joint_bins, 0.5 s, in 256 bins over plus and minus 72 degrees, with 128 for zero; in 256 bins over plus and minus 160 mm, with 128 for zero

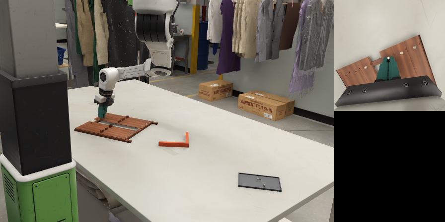R joints -39 59 -90 58 -116 59 -2, 455 589 34, -6 26 -96, 98 22 0, 6. Torso joints 502. Base. Camera -409 -952 644, 61 72 -32, 77 -64 3

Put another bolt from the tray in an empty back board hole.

128 128 128 127 128 128 127 0 128 128 128 128
